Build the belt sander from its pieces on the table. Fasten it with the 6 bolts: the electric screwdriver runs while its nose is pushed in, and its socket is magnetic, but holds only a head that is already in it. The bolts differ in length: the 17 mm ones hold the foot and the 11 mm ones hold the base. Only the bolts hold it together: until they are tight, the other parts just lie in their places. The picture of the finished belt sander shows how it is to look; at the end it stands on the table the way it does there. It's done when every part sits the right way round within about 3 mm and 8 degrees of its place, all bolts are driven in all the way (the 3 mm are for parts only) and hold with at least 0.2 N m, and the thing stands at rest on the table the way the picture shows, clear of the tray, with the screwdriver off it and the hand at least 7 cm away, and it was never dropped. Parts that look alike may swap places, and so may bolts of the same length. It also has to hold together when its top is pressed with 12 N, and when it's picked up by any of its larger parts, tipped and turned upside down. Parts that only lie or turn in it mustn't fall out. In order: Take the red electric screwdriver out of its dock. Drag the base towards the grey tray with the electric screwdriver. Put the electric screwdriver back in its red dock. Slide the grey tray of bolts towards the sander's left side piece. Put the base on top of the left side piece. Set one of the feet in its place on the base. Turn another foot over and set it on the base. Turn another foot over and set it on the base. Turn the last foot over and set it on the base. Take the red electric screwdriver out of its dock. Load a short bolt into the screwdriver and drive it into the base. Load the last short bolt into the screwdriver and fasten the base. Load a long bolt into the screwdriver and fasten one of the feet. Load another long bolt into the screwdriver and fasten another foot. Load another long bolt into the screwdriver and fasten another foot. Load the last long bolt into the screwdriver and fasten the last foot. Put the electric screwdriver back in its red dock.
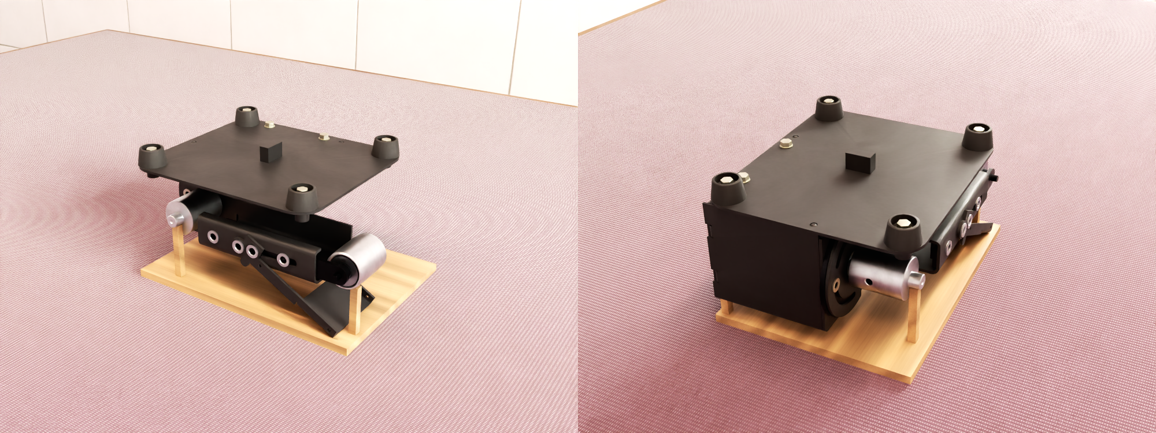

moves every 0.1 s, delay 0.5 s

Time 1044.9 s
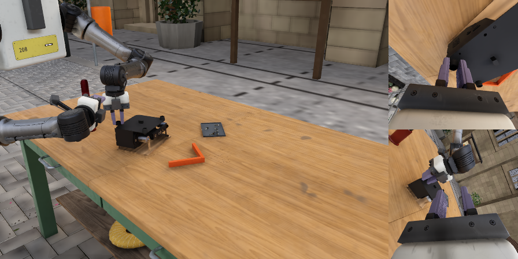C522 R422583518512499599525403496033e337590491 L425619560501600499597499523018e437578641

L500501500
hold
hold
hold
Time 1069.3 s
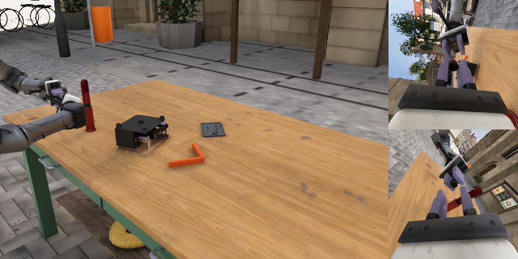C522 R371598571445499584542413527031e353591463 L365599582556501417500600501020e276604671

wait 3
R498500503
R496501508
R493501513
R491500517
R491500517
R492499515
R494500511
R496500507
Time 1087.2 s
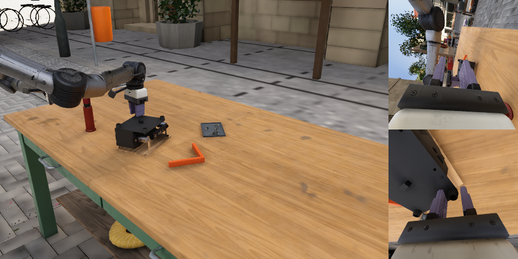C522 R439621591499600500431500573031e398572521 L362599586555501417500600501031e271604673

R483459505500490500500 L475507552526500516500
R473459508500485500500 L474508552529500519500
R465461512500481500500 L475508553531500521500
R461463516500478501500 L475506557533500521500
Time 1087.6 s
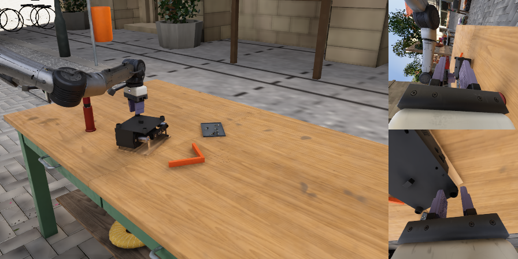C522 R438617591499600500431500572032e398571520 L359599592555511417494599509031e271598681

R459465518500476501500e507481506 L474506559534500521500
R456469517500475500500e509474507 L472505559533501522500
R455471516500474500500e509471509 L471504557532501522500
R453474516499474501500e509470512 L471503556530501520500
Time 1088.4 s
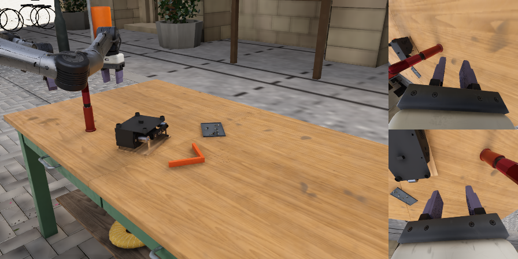C522 R411586601501600500403501525050e404555521 L336604640523592467449540577031e263561708

R469506512500488501500 L494501513
R481509507500492500500 L498501504502500502500
R492506502
L500500499
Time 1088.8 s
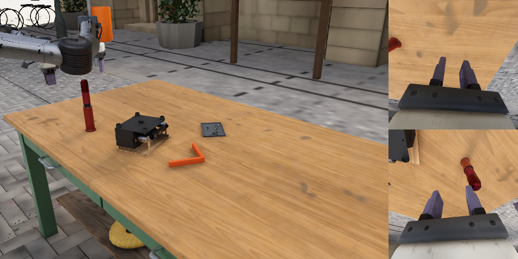C522 R391578607500600499400500493050e406545529 L326605660503600497445504583031e259553711

hold
hold
hold
R500500500
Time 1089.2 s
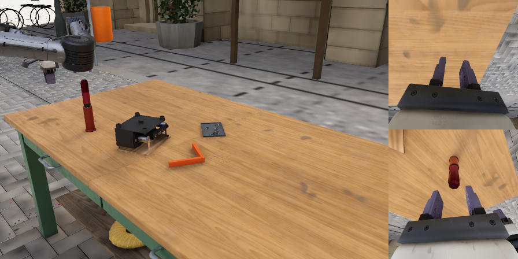C522 R382580611501600499402500480050e406547534 L324605663500600501445499583031e258552711

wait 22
R500503500
R500508501
R500515500
R499521499
R499524498
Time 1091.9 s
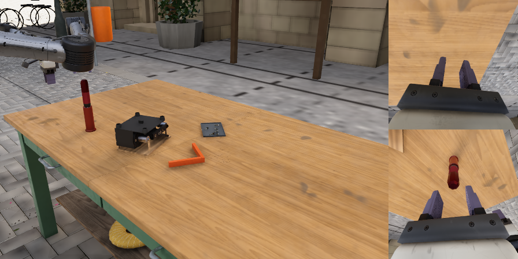C522 R382581611500600499402500480050e406547534 L324605663500600501445499583031e258552711

R499524499
R500524500
R500523501
R500520501
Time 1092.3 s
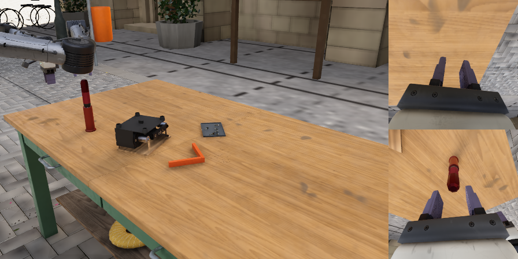C522 R382586611500600499402500480050e405550533 L324605663500600501445499583031e258552711

R500517500
R501512499
R500508500
R500505500
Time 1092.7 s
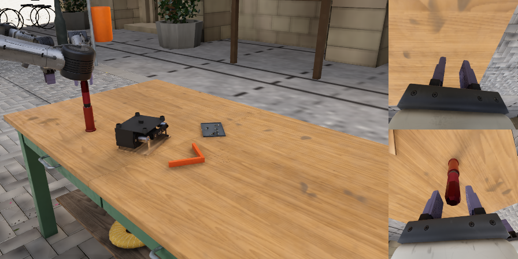C522 R382596611500600499402500480050e404555532 L324605663500600501445499583031e258552711

R500504501
hold
hold
hold
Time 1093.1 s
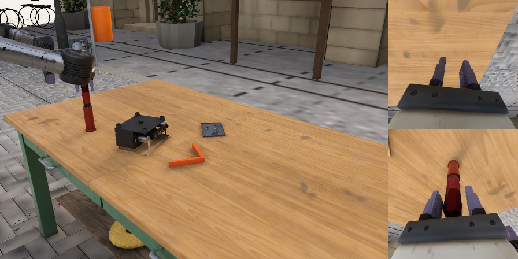C522 R382601610500600499402500480050e403558532 L324605663500600501445499583031e258552711

hold
hold
hold
R500500500500500500460
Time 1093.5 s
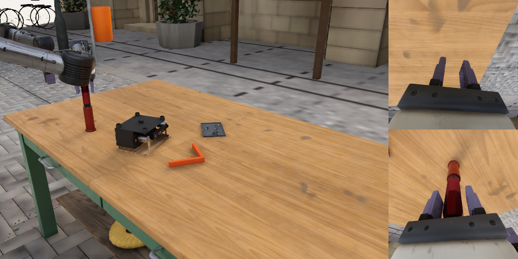C522 R382602611500600499402500480050e403558532 L324605663500600501445499583031e258552711

R500500500500500500460
R500500500500500500460
R500500500500500500460
R500500500500500500462
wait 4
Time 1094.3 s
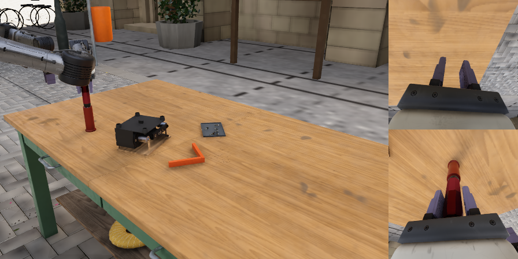C522 R382602611500600500402500480031e403558532 L324605663500600501445499583031e258552711

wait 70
R501499500
R501496500
R501491499
R501483499
R500475500
R500468501e505482502
R500465501
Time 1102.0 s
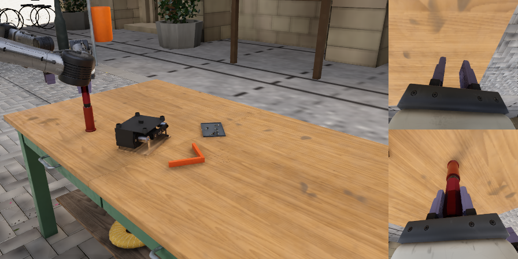C522 R381602611500600499402500480030e403558532 L324605663500600501445499583031e258552711

R500464499
R500464499
R500464500e504478503
R499464501e504469503
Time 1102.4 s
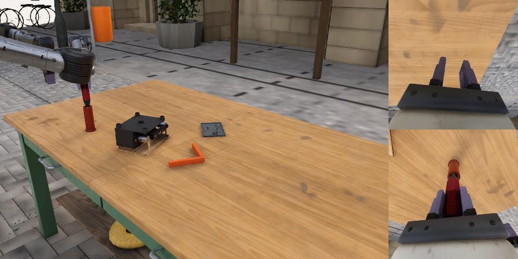C522 R382595610500600499402500480030e404553533 L324605663500600501445499583031e258552711

R500463501e504466502
R500466501
R501474500e501480501
R500481500
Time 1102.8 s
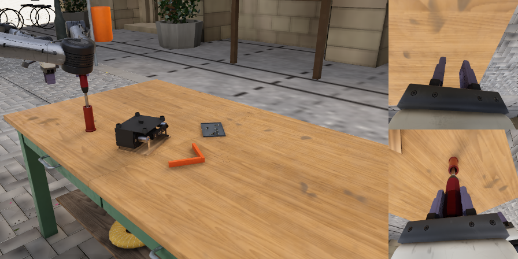C522 R382580610500600500402500480030e406545534 L324605663500600501445499583031e258552711

R501491500e501489499
hold
hold
hold
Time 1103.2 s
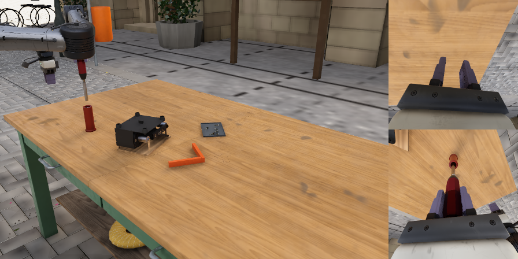C522 R381567610500600499402500480030e407534535 L324605663500600501445499583031e258551711

hold
R500499500 B501500499
B503500495
B506501488
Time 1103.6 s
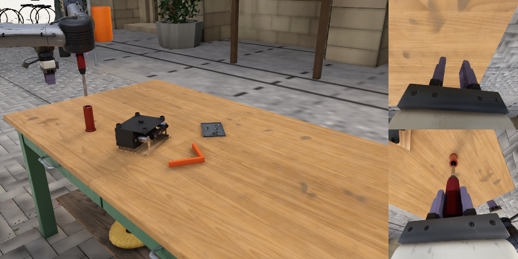C522 R381563610500600499402500480030e407532534 L324605663500600501445499584031e258552711

B510502481
B514503473
B518504466
B521505459
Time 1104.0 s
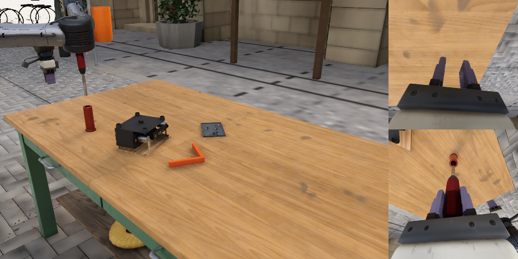C522 R382563610500600499402500480030e407532534 L324605663500600501445499584031e259552711

B525506453
B530509447
B534512441
B537514436
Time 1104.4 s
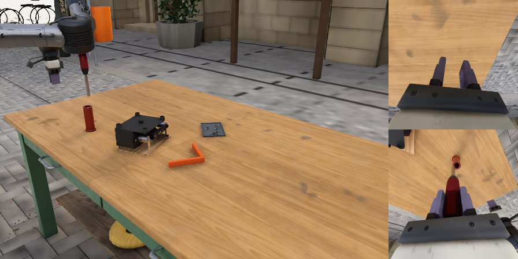C522 R387563607500600499401500486030e409532528 L333605663500600501450499587031e273552716

B540517431
B543521426
B545525422
B547529419
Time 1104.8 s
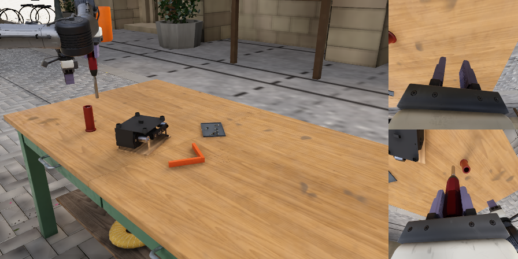C522 R400563599500600499400500500030e410532518 L354605662500600501463499593031e304552723

B548533417
B547538414
B546542412
B545545411
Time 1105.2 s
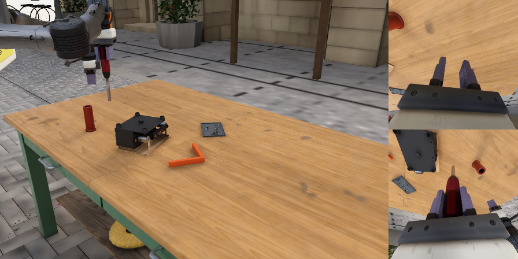C522 R415563588500600499402500520030e409532507 L383605659500600501482499598031e348552730

B542548411
B538551411
B535553412
B531554413
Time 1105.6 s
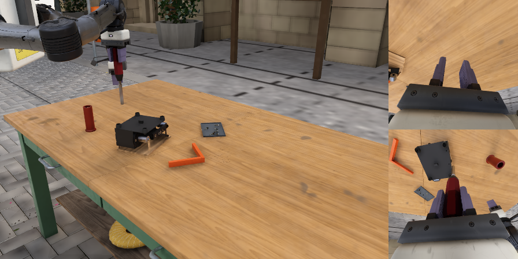C522 R429563577500600499410500543030e403532500 L416605653501600501506499600031e398552731

B526554415
B521552418
B518550421
B514548425
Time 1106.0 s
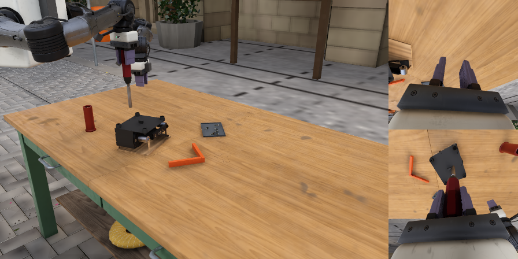C522 R438563567500600499424500565030e392532500 L444605645501600501531499595031e446552725

B510545429
B506541434
B504537439
B502533445
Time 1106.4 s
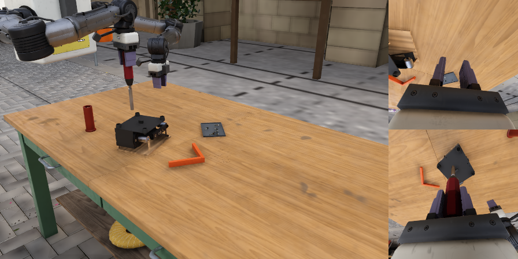C522 R439563561500600500441500581030e378532507 L463605635501600501553499585031e484552713

B501529451
B500524457
B499520464
B499516471
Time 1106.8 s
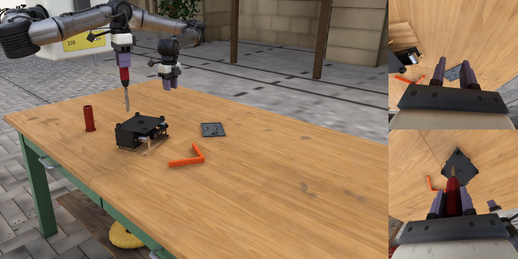C522 R435563559500600500457500590030e368532515 L473605627501600500567499574031e503552703

B499512478
B499508485
B499504493
hold
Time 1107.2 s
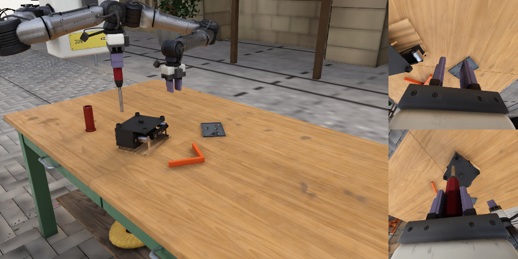C522 R430563558500600500470500595030e357532524 L477605620501600500577499563031e518552691

hold
hold
hold
hold
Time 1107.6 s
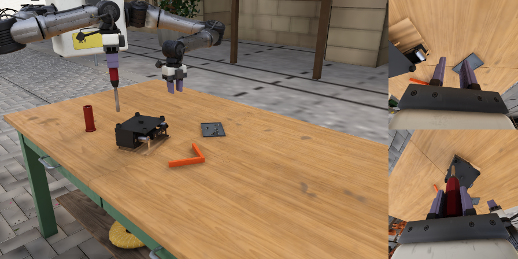C522 R427563558500600500477500597030e351532530 L478605617501600500582499558031e524552684

hold
hold
hold
hold
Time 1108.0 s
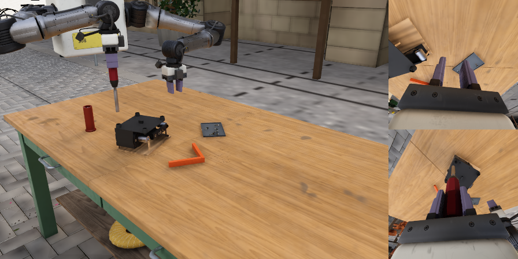C522 R427563558499600500477500597030e352532530 L478605617501600500582499558031e524552684

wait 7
L502501499500499500479
L508504497500497500500
L517508495500494499500
L530513492500488498500
L540517489499483497500
L546518488499478497500
L547518489498475496500
L546518489498473496500
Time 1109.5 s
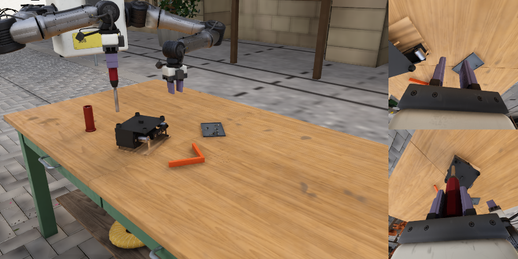C522 R427563558499600500477500597030e352532530 L480606616501600500580499560024e524552685

L545519488498472495500
L544521487498473495500
L541525488497474496500e497507492
L537529490497477496500
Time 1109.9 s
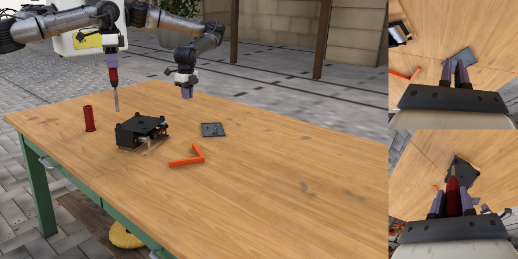C522 R427563558499600500477500597030e352532530 L496613612505600500562497578010e523554688

L532531492497480497500
L521528493498486497500
L512520495498491498500
L504510497
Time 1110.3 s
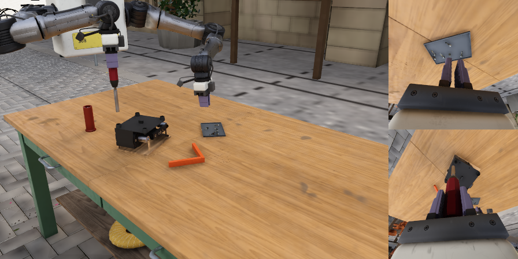C522 R427563558499600500477500597030e352531530 L515622608511599501528496596010e522557686

L502503499
hold
hold
hold
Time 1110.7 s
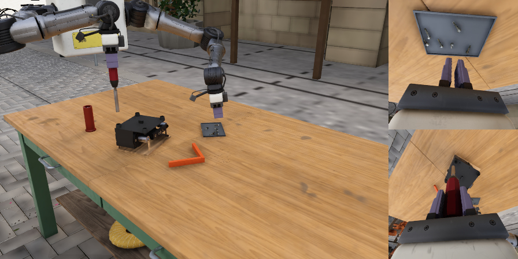C522 R427563558499600500477500597030e352531530 L526633605514599501503498600010e520562682

hold
hold
hold
hold
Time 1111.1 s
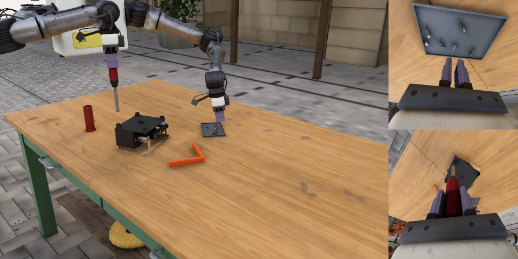C522 R427563558499600500477500597030e352531530 L527635604515599500501499600010e520562682

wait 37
L500501500
L500505499
L500510499
L499516499
L498518500
L499515500
L500510500
L501506499
L500504499
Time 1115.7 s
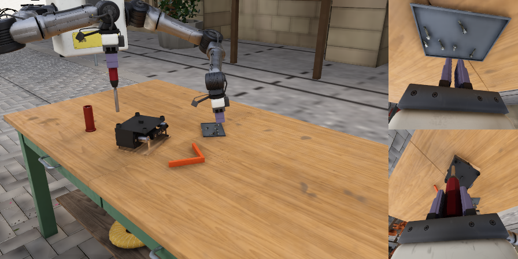C522 R427563558499600500477500597030e352531530 L527637604515599500501499600010e519564681

L500503499
L500502500
L500501500
hold
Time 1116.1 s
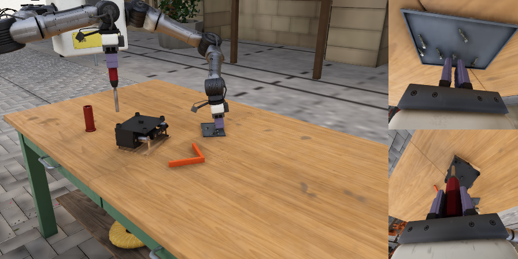C522 R427563558499600500477500597030e351531530 L527643604515599501501499600010e518566680

hold
hold
hold
hold
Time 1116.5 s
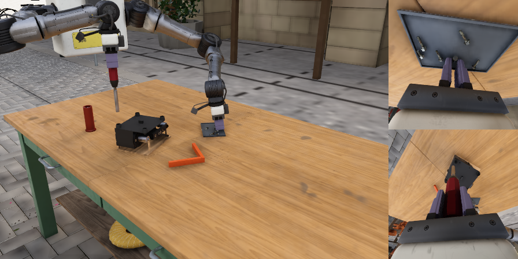C522 R427563558499600500477500597030e351531530 L527644604515599500501499600010e518567680

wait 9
L500501500
L501501500
hold
L501500499
L501500499
L501500499
hold
hold
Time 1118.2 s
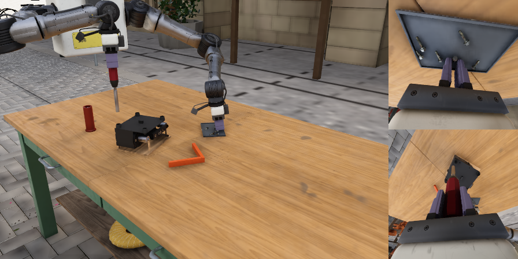C522 R427563558499600500477500597030e351531530 L527645604515599500501499600010e518567680

hold
hold
hold
L500500500500500500489
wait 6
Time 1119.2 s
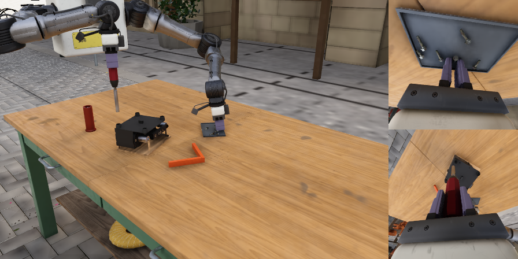C522 R427563558499600500477500597030e351531530 L527645604515599500501499600010e518567679

hold
hold
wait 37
R501494506500498500500 L501496500
R501486514500495500500e506488501 L500490500
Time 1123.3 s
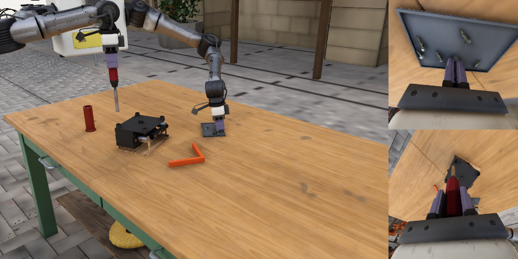C522 R427563558499600500477500597030e351531530 L527645604515599500501499600003e518567680

R502475526500489500500e510474502 L499480499500500501500e506489502
R503467536500484499500 L496471497501500503500
R502463542500479499500e519466507 L487466496503501507500
R501457546501477499500e519457510 L476459493504502511500
R500464545500478500500 L463463490505503516500
R500473544500480500500 L453467489505504519500
R500488535501485500500 L447473489506505522500e498497483
